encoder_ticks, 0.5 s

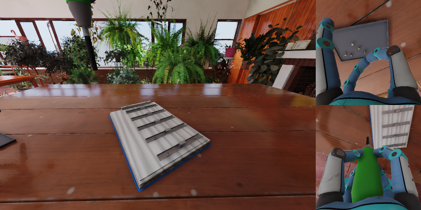R joints 114 31 -69 82 -68 100 33, 426 -11 323, 1 0 -100, -71 -71 -1, 26, tips 0 -20 122, 20 0 122, 0 19 122, -21 0 122. L joints 84 60 -87 80 -80 74 -63, 546 313 73, 0 -4 -100, -15 -99 4, 0, tips 0 5 110, 76 0 122, 0 -6 111, -85 0 118. Torso joints 362. Base. Head -24 25. Camera 162 -37 226, 83 -36 -42, -40 -92 0
3350,2403,1258,2976,1273,3187,2424,26,0,-20,122,20,0,122,0,19,122,-21,0,122,3009,2728,1059,2961,1136,2892,1334,0,0,5,110,76,0,122,0,-6,111,-85,0,118,362,0,0,2048,1778,2333

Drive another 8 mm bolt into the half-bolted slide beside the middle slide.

3351,2403,1259,2975,1273,3188,2423,12,1,11,100,-20,-2,89,3,-21,89,18,-2,90,2961,2784,1136,3041,1271,2810,1498,0,0,-1,105,76,0,122,0,4,102,-85,0,118,362,0,0,2048,1776,2333
